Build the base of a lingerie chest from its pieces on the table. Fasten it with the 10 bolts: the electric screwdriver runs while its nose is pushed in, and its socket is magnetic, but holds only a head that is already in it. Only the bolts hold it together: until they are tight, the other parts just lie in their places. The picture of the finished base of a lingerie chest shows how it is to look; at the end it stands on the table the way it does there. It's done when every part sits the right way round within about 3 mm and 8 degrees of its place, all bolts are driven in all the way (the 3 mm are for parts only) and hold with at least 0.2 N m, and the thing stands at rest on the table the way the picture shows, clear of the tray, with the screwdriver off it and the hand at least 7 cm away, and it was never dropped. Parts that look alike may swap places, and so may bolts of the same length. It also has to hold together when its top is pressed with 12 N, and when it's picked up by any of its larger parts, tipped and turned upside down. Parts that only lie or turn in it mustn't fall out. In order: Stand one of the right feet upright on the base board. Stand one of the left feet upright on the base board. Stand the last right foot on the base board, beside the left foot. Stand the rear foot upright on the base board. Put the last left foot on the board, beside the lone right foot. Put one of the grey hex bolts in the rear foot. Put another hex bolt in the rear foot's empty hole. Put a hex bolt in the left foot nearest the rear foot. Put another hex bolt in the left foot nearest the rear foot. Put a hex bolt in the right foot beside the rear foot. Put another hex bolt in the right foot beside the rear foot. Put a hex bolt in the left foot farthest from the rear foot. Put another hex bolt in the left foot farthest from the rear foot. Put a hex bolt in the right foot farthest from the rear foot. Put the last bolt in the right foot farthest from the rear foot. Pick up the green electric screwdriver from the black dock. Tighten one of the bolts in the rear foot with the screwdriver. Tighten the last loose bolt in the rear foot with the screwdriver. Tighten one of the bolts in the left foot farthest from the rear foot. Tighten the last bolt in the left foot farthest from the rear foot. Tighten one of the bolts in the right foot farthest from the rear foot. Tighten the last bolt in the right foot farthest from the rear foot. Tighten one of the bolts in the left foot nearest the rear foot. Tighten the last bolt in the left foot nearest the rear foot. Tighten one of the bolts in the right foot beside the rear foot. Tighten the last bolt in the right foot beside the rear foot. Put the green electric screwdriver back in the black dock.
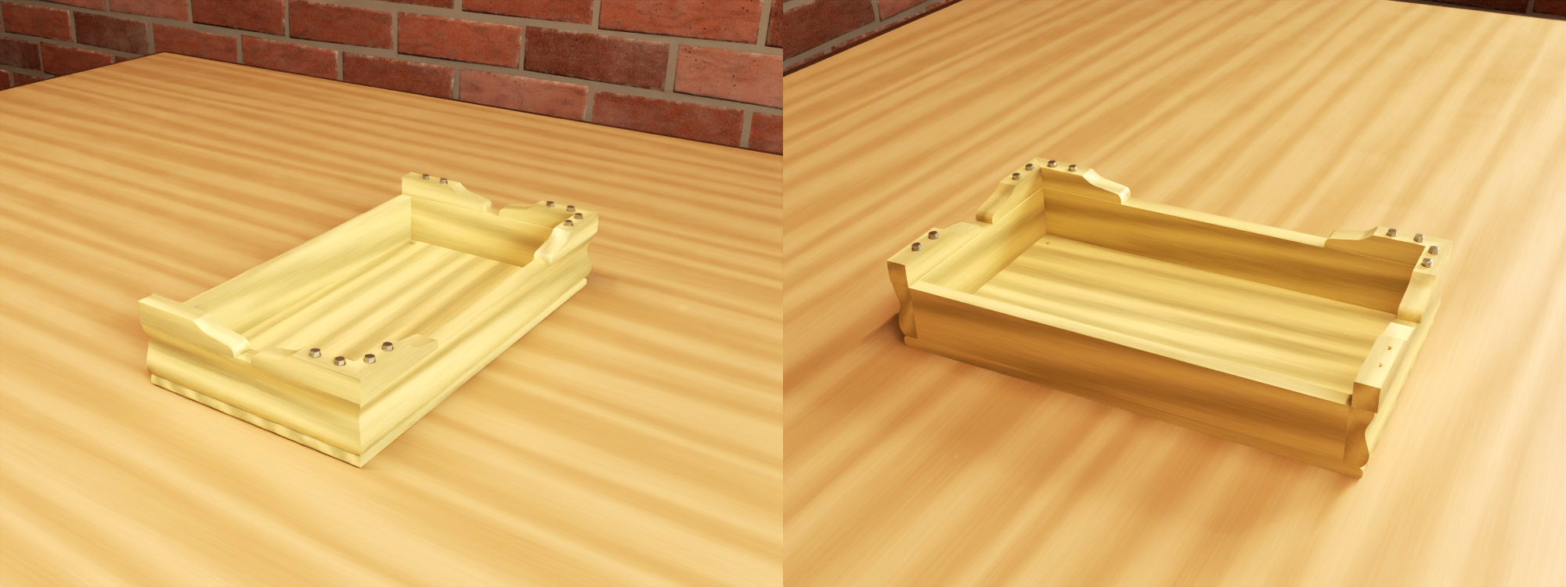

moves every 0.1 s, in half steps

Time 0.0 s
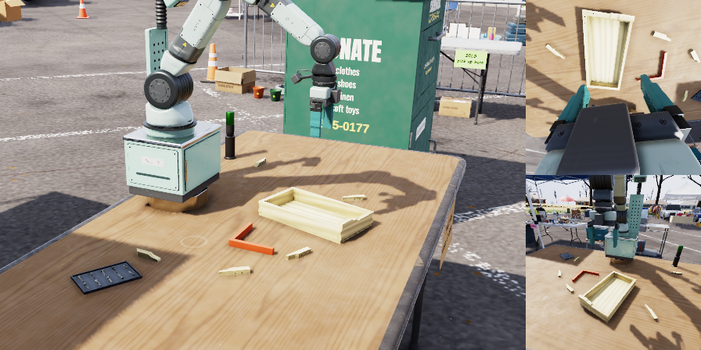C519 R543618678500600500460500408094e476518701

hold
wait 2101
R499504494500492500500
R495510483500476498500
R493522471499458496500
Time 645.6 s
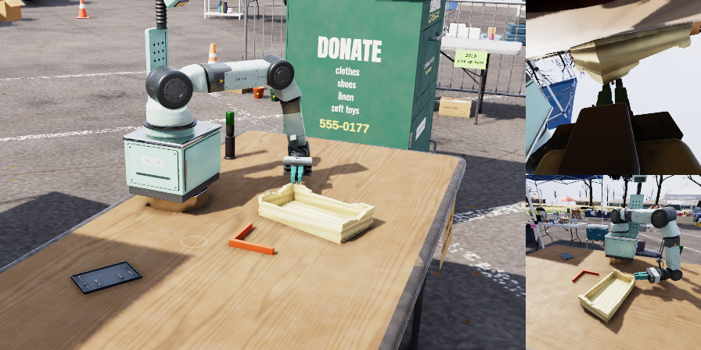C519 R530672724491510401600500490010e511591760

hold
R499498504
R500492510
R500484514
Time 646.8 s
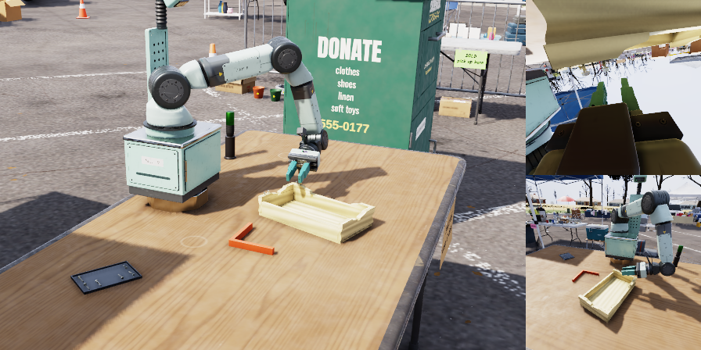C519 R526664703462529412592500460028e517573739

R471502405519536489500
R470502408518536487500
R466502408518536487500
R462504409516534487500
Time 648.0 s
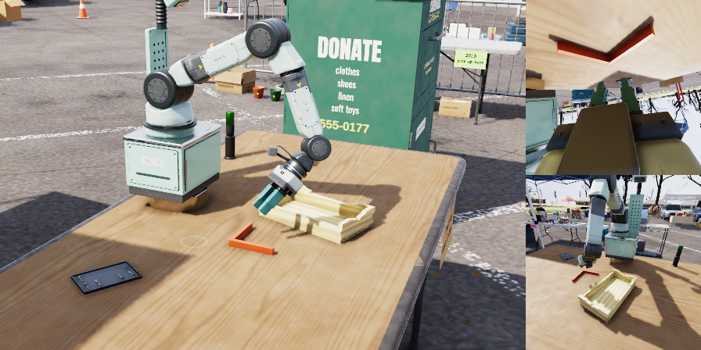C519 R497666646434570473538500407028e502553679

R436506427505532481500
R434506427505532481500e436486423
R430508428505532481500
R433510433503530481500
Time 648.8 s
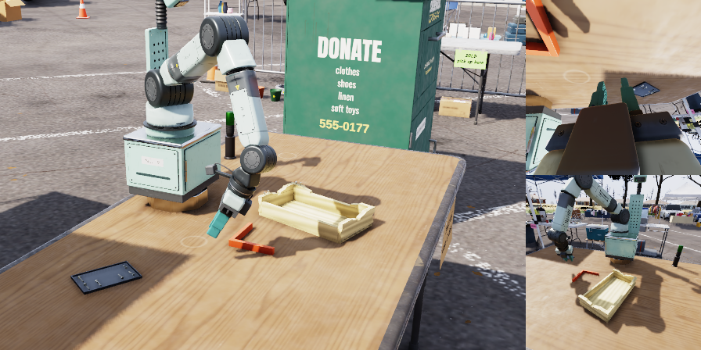C519 R469670619450587503493500400028e473549651

R420510439497532480500
R417512446495532481500
R414512450495532481500
R414510454493530483500
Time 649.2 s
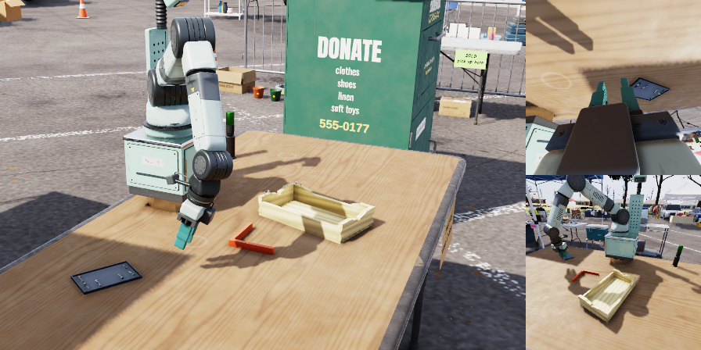C519 R449673605468594512467501406028e454550642

R410508457491530483500
R409510461491530483500
R412512465491530483500
R408516466489530483500
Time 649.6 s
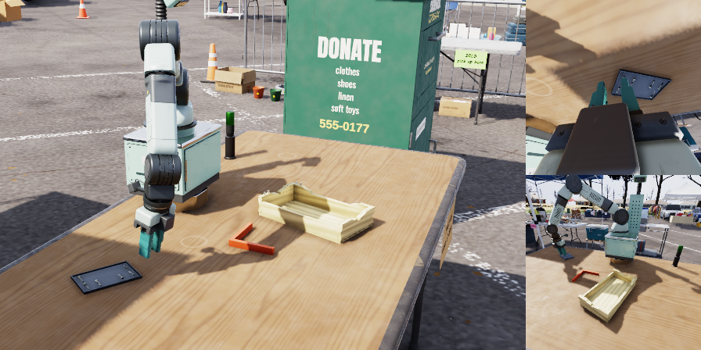C519 R429675597483598512446500416028e434551637

R404518468487532484500
R407522472488530486500
R405524476488530486500
R421528484488526488500
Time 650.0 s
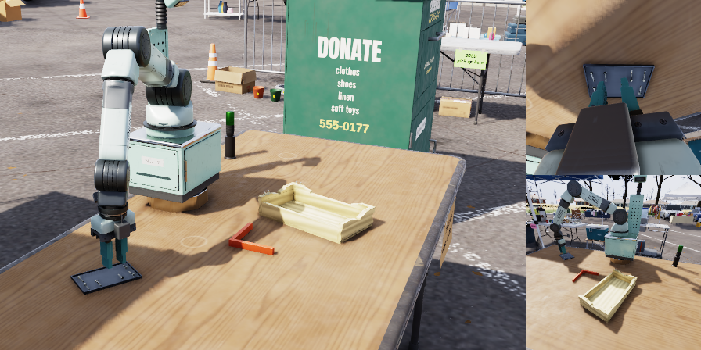C519 R411679591494600506430500428028e414555636

R437532487489520492500
R466524491493510497500
R485510496498504498500
hold
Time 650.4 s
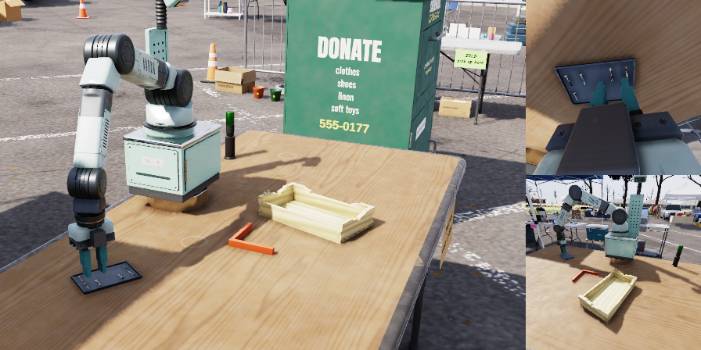C519 R400684589500600500422500438028e406560637

hold
hold
hold
hold
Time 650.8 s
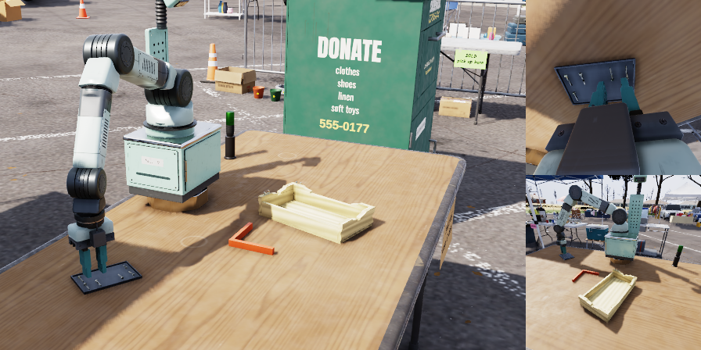C519 R400684589500600500422500438028e406560637

hold
hold
hold
hold
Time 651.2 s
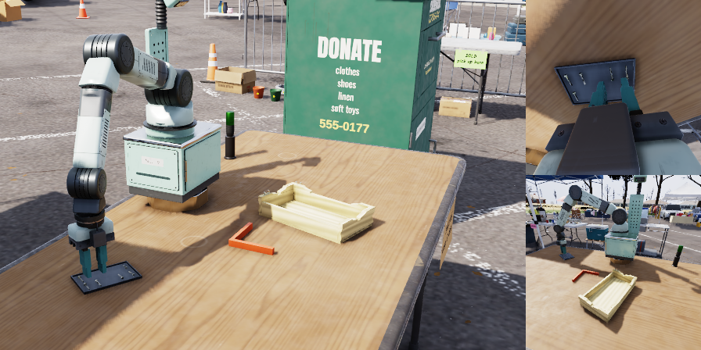C519 R400684589500600500422500438028e406560637

hold
hold
hold
hold
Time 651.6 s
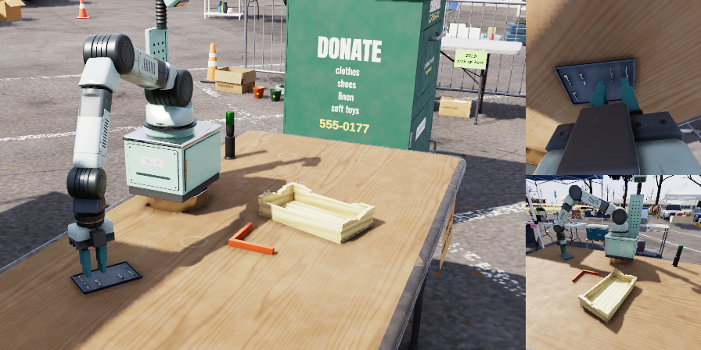C519 R400684589500600500422500438028e406560637

hold
hold
hold
hold
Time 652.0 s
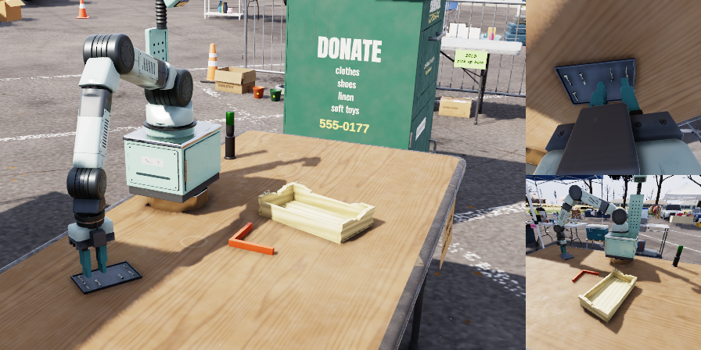C519 R400684589500600500422500438028e406560637

hold
hold
hold
hold
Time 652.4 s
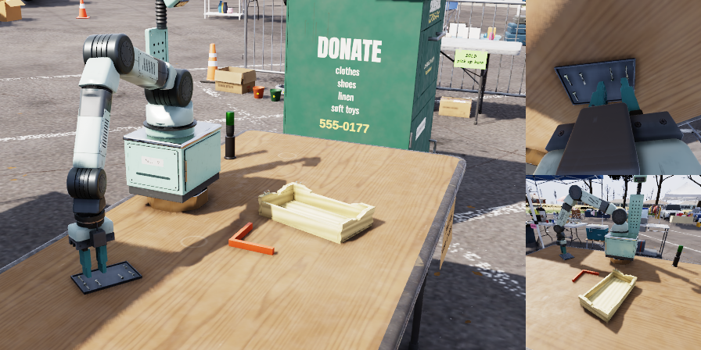C519 R400684589500600500422500438028e406560637

hold
hold
hold
hold
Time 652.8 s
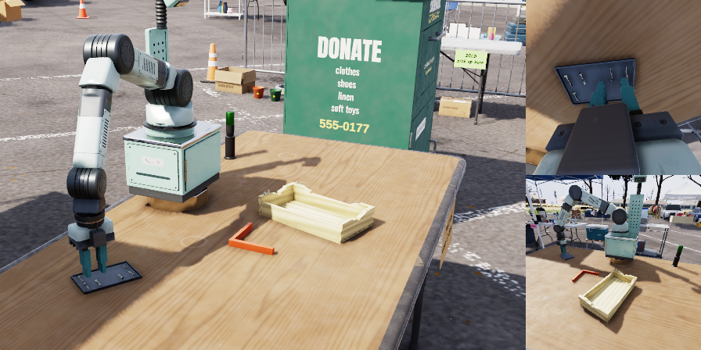C519 R400684589500600500422500438028e406560637

hold
hold
hold
R500502500500500500483
